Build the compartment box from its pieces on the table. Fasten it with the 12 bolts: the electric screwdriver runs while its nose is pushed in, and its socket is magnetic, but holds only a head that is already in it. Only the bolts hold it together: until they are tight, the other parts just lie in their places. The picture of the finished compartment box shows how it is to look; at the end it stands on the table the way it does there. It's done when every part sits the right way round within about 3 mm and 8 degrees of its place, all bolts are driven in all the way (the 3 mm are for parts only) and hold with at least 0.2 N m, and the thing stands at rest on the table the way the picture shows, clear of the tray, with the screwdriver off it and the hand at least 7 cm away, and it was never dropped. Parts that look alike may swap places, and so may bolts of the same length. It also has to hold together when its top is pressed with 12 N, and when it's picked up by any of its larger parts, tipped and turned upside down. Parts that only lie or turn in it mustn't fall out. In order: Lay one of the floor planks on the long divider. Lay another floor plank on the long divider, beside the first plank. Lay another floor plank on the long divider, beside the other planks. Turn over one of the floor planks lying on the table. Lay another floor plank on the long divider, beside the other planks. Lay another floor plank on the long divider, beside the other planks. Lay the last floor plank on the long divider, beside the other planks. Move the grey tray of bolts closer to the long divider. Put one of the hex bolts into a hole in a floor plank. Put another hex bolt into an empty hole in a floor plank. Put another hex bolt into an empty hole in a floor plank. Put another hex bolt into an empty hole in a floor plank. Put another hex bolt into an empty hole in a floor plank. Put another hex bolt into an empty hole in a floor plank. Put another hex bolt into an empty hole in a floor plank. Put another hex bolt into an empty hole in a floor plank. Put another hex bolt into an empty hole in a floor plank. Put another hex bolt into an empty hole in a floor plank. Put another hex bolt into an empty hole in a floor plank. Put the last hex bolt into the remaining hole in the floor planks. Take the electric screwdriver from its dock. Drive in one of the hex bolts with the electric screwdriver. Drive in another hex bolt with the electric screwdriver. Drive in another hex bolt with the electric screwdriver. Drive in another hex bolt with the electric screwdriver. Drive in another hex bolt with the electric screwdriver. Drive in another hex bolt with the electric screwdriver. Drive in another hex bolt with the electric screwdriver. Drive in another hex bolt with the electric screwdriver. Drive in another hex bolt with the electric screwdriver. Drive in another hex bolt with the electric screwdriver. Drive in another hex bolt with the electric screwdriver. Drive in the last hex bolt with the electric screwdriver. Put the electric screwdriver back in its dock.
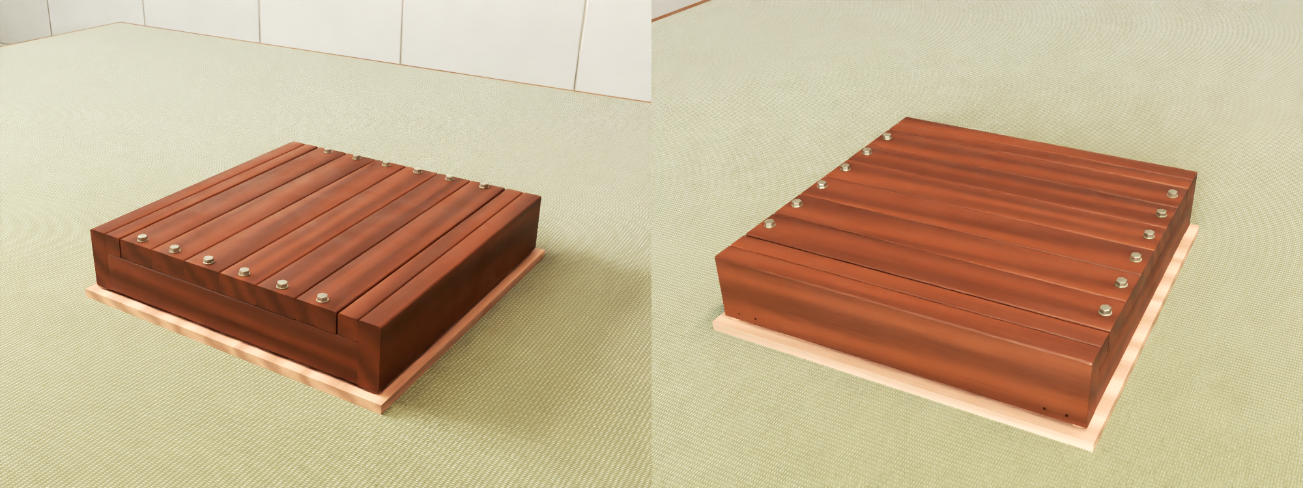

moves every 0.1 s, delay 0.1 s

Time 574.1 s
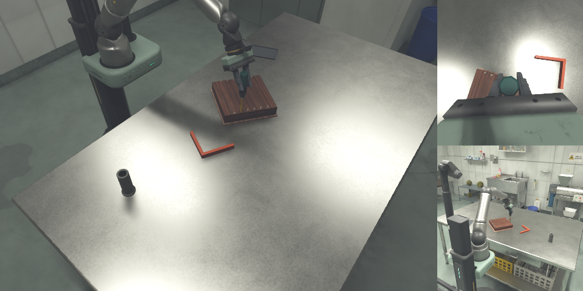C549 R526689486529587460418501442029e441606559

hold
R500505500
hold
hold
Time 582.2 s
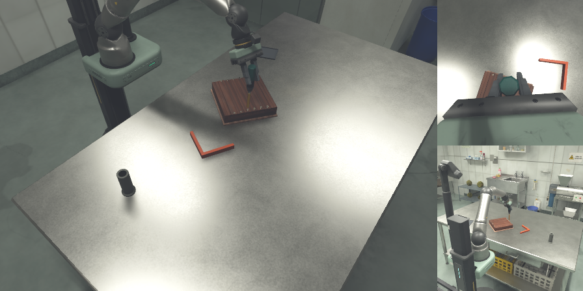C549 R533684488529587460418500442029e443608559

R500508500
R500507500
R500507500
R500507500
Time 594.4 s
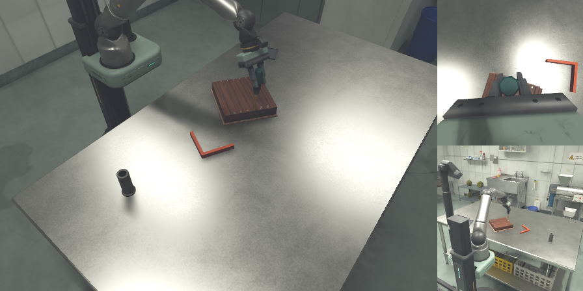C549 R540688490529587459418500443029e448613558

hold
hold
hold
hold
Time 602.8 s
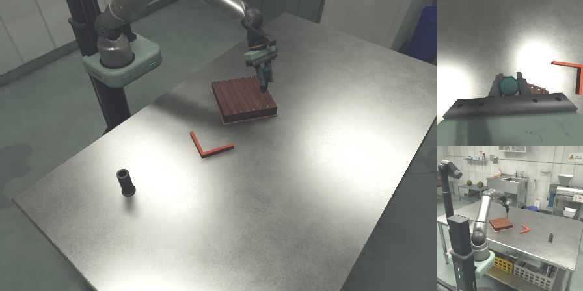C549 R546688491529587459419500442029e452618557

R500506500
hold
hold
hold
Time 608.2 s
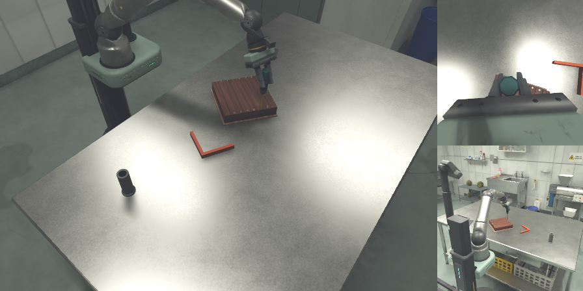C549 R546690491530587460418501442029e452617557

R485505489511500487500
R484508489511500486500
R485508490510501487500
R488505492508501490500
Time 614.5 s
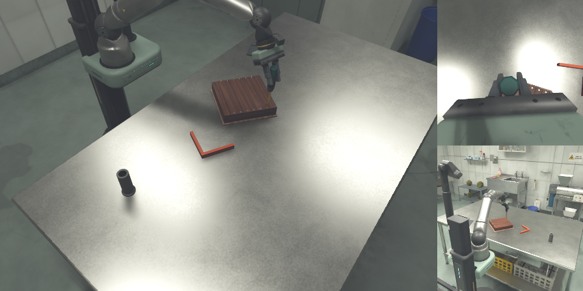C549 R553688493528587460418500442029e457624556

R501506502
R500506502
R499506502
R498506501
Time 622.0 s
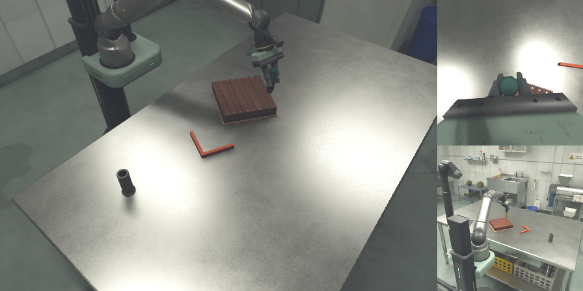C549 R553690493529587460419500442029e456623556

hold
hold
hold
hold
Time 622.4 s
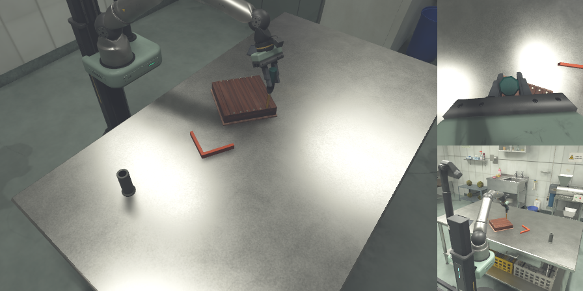C549 R553690493529587460419500442029e456623556

hold
hold
hold
hold
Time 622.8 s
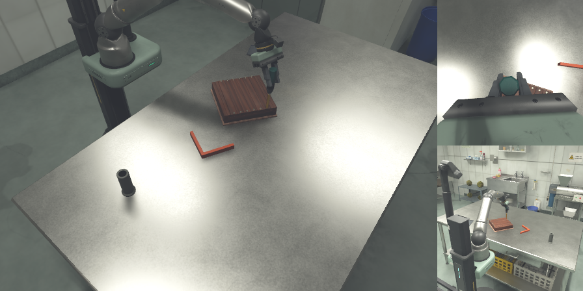C549 R553690493529587460418500442029e456623556

hold
hold
hold
hold
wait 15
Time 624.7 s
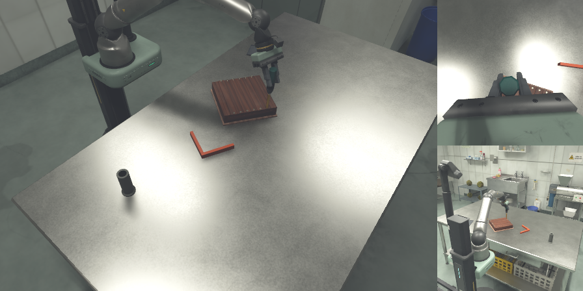C549 R553690493529587460419500442029e456623556

hold
R495505496503500496500
R490504492507500491500
R486504489510500487500
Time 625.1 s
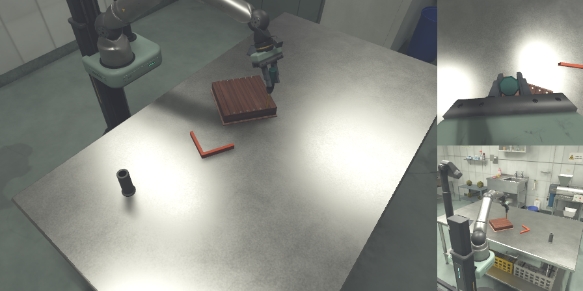C549 R552690492531587461419503442029e455622556

R484507488511501486500
R485508489510501487500
R487508491509500488500
R491501494506500492500
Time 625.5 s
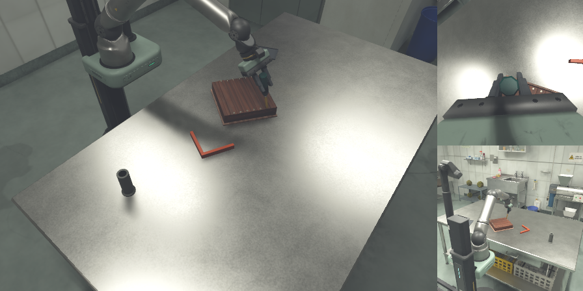C549 R545691487550583475422529445029e443613546

R496493499
R500492512499500502500
R499492525497500504500
R498494537496500506500
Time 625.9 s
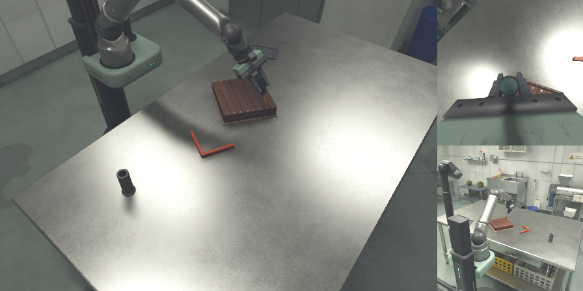C549 R543689488554581478424537446029e438610544

R498493546495500507500
R498493551494501507500
R498494553494501508500
R498496553494500508500
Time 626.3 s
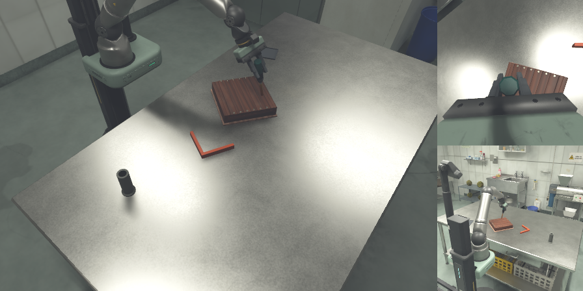C549 R542686507546584472421525444029e439605560

R498496552494500508500
R498496551494500508500
R499497550495500508500
R499498542496500507500
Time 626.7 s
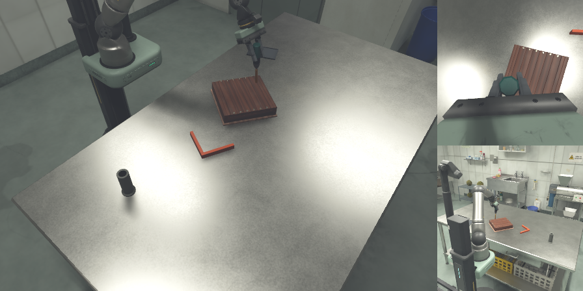C549 R541685530536586464419510442029e440603577

R499498532497500505500
R499499517498500503500
R500499506
R500500501
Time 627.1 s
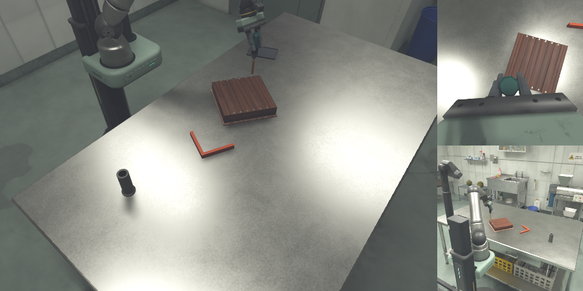C549 R541684544529587459419500442029e440604586

hold
hold
hold
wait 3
R499501499
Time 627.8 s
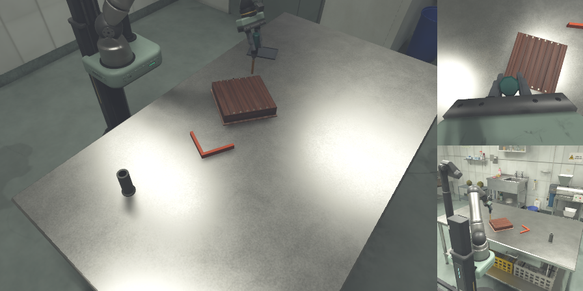C549 R541684544529587459419500442029e440604586

R499503499
R498506498
R498507499
R499507500
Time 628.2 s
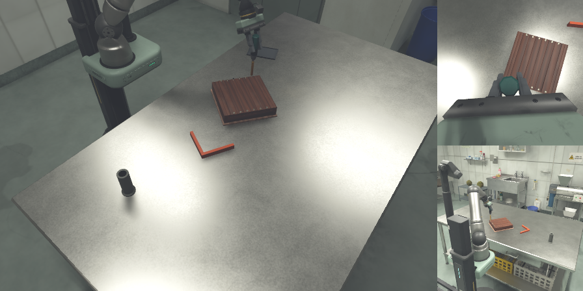C549 R540686543529587460419500442029e441604586

R500508501
R500509500
hold
hold
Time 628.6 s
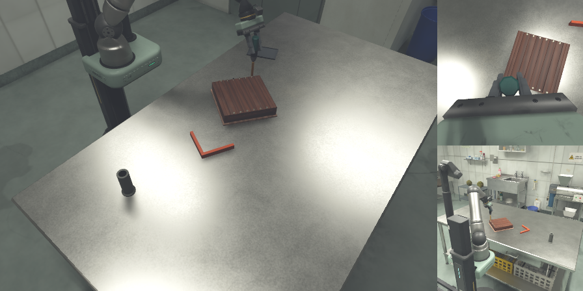C549 R541688543530586459419501442029e441604586

hold
hold
hold
hold
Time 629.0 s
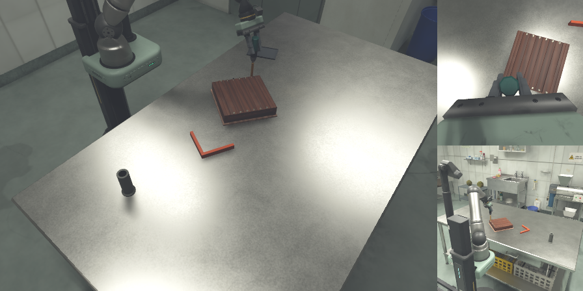C549 R541688543529586459419500442029e441604586

hold
R500505500
hold
hold
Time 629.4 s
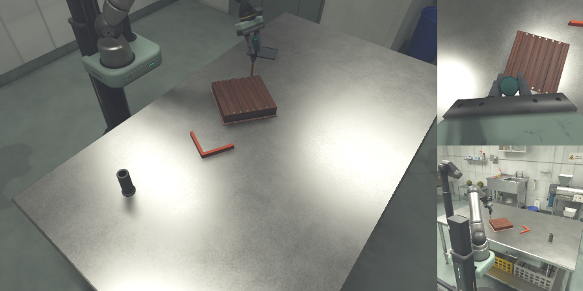C549 R541688543529587459419500442029e441604586

R499505500
hold
hold
R500505501
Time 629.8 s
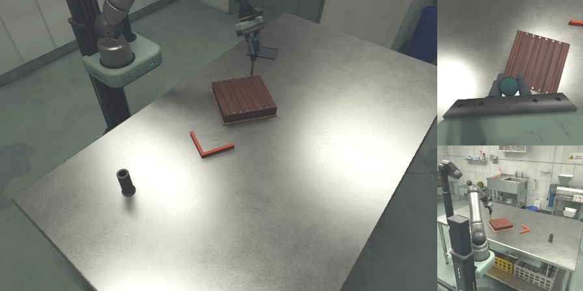C549 R540688543530587460419501442029e441604586

hold
R500505500
hold
R500506500
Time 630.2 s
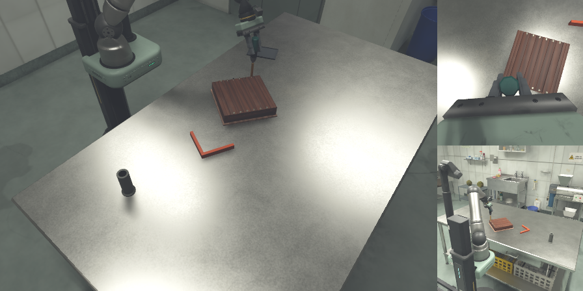C549 R541688543529587459419500442029e441604586

hold
hold
hold
hold
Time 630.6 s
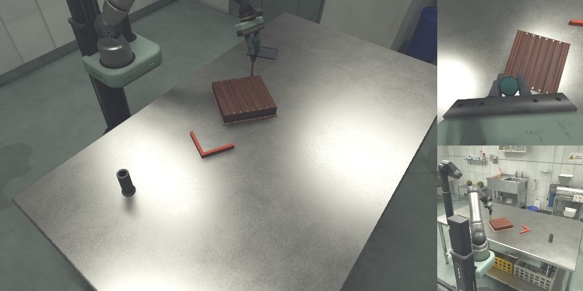C549 R541689543529587459419500442029e441604586

hold
hold
hold
R499505500
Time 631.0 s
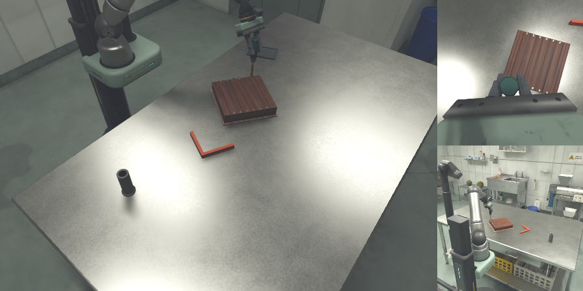C549 R541689543529587459419500442029e441604586

hold
R500505500
hold
Re502501496
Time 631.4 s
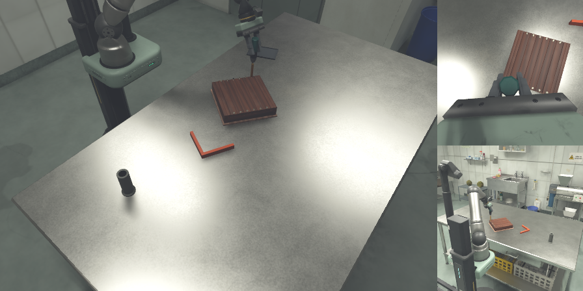C549 R541689543529587459419500442029e441604586

hold
R499505500
hold
R500505500
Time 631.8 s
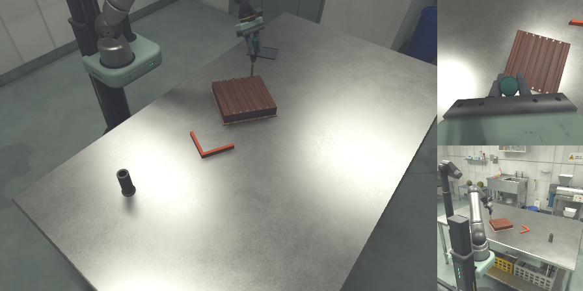C549 R540689544530586459419500442029e441604585

hold
R500506500
hold
hold
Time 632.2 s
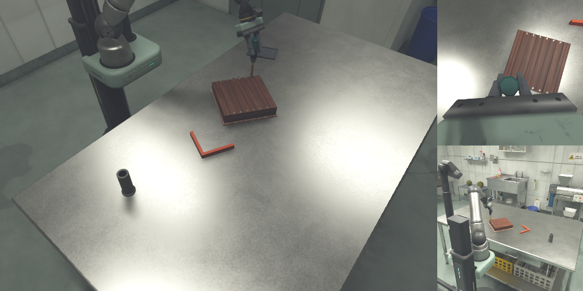C549 R541689543529587459419500442029e441604585

hold
hold
hold
hold
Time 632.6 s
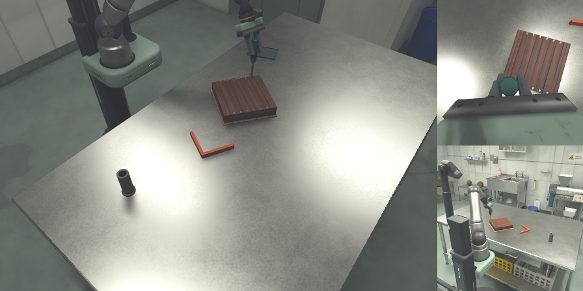C549 R541689543529586459419500442029e441604585

R499506500
hold
R500505500
hold
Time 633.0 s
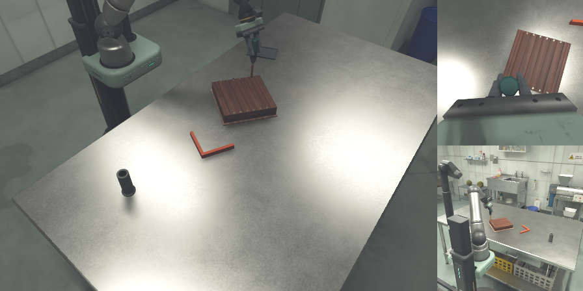C549 R540689544530586459419500442029e441604585

hold
hold
hold
R500506500
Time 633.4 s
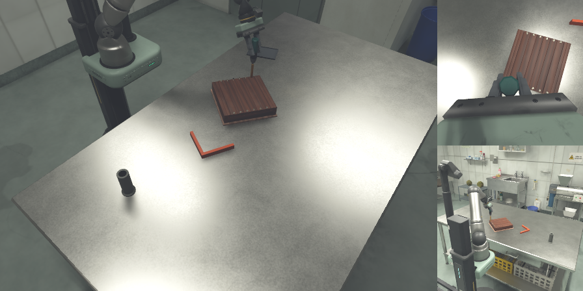C549 R541689543529586459419500442029e442604585

hold
R499505500
hold
hold
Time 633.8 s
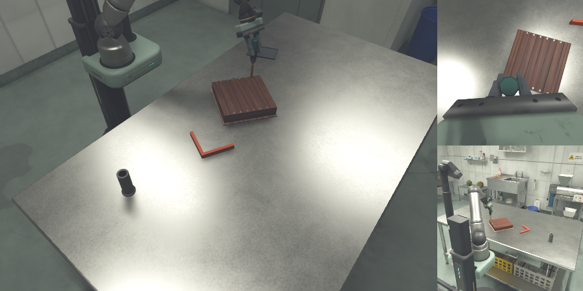C549 R540690544530586459419500442029e441604585

hold
hold
R500506500
hold
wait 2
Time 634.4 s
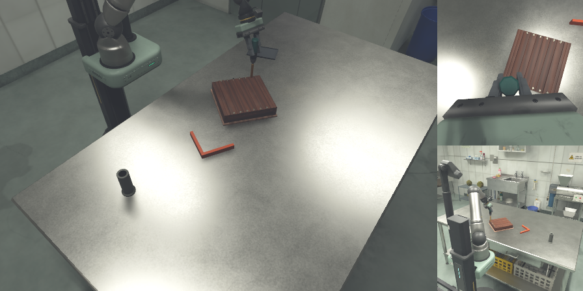C549 R540690543529586459419500442029e442605585

hold
hold
R496504497503500497500
R490503493507500492500
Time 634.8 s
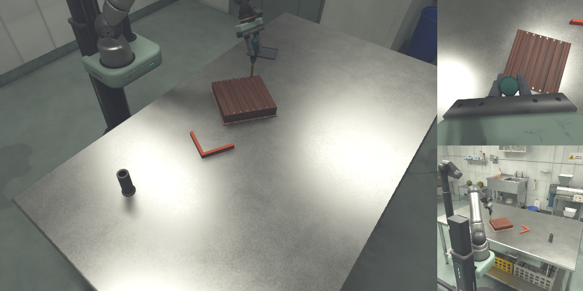C549 R540690543530586460419501442029e442605585

R485503490510501488500
R484506489510501486500
R484507490510500487500
R486507490510500488500
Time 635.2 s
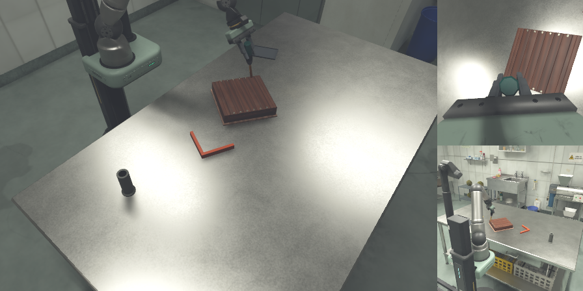C549 R534690539547583472421526444029e432598579

R490502493507500492500
R495493498
R501490503497500504500
R503488506493500509500
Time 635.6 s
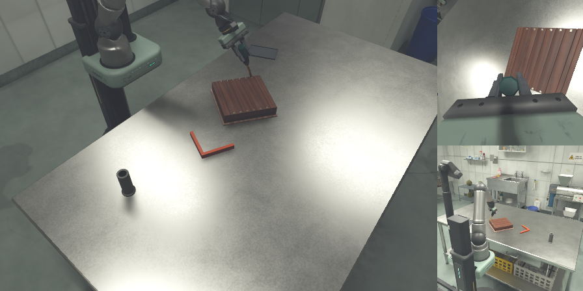C549 R530689537555581478424537446029e425594572

R504490509491500514500
R505490510489500516500
R506492509489500515500
R505495508491501512500
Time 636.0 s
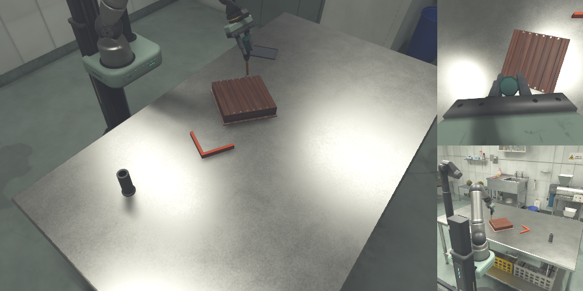C549 R533685541537586466419512442029e430596580

R502497504494501507500
R501499502
hold
hold
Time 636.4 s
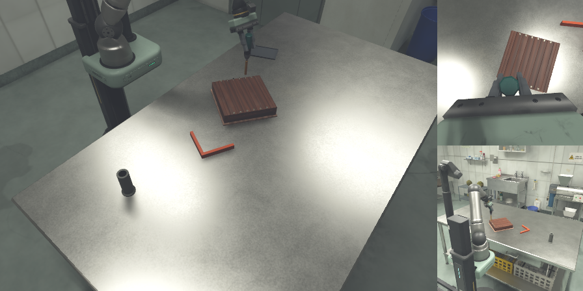C549 R534684542529587459418500442029e434599584

hold
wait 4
R500502499
R501505499
R501508499
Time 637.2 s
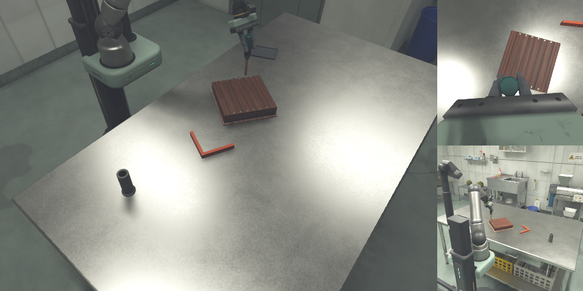C549 R534685542529587459418501442029e435599584

R500508500
R499506500
R499507500
R500507500
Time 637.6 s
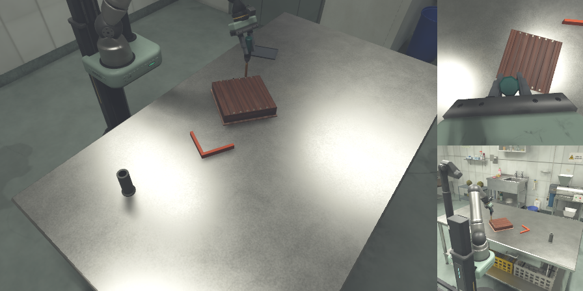C549 R534687542530587459418501442029e436600584

hold
hold
R500504500
hold
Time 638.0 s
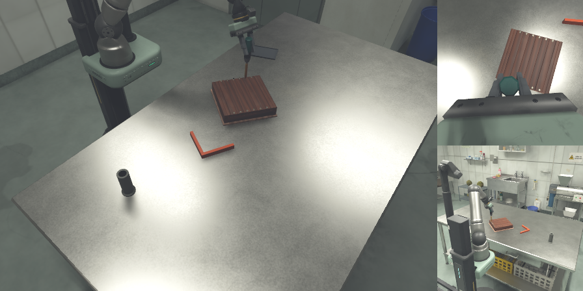C549 R534688542529587459418500442028e436600584

hold
hold
hold
R500504500
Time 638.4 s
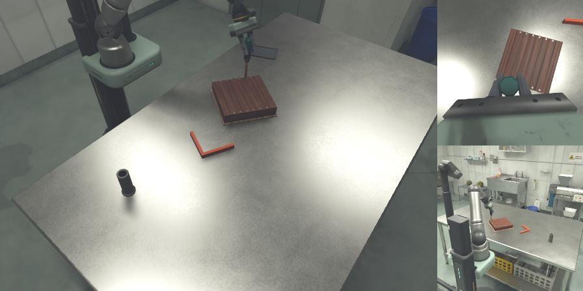C549 R534688542529587459418501442028e436600584

hold
hold
R500504500
hold
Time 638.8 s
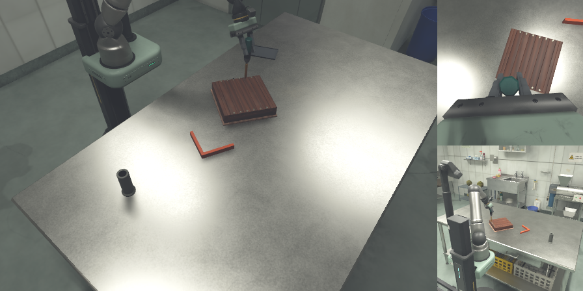C549 R534688542529587459418501442028e436600584

hold
R500504500
hold
R500505500
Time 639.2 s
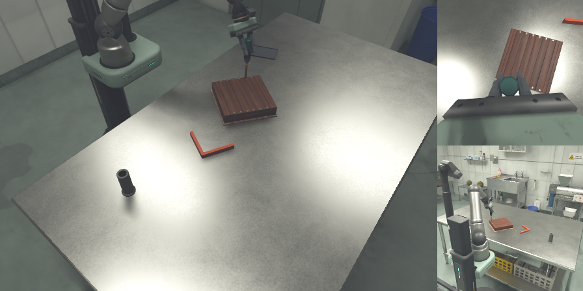C549 R534688542529587459418501442028e436600584

hold
hold
hold
hold
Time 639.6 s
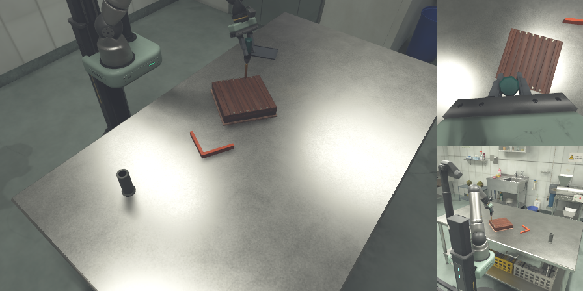C549 R534688542529587459418501442028e436601584

hold
hold
hold
R500504500
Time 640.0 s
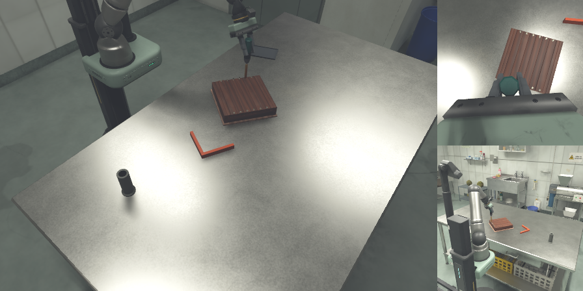C549 R534689542529587459418501442028e436601584

hold
hold
R500504500
hold
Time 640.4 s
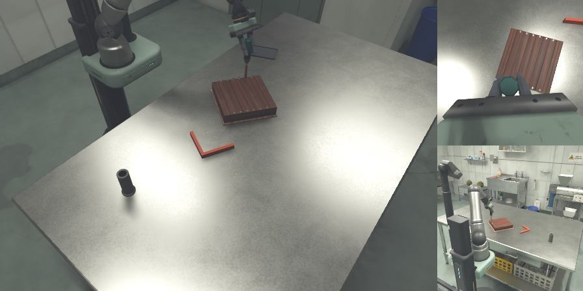C549 R534689542529587459418501442028e436601584

hold
hold
R500504500
hold
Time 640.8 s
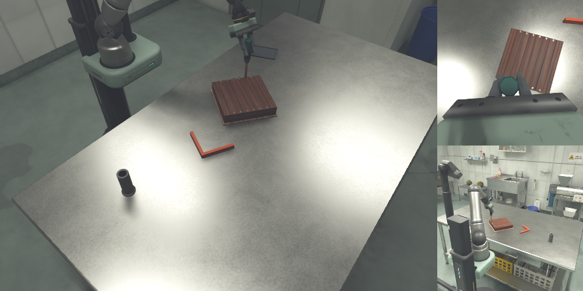C549 R534689542529587459418501442028e436601584

hold
R500504500
R500505500
hold
